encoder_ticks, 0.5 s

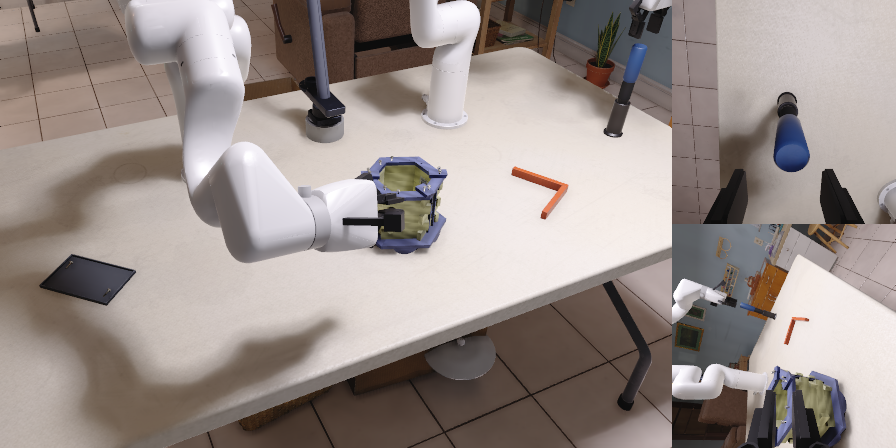R joints -8 42 1 78 64 99 -57, 631 -168 996, -24 93 -28, 43 -15 -89, 12. L joints -5 -11 -48 115 -8 72 -44, 305 697 1045, 0 0 -100, 10 -99 0, 56. Camera 1307 -566 1572, -72 33 -62, 42 91 0
1959,2528,2059,2932,2781,3179,1397,12,1992,1923,1506,3362,1952,2866,1553,56

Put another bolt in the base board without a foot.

1937,2627,2009,2692,2743,3245,1827,12,1992,1923,1506,3362,1952,2866,1553,56
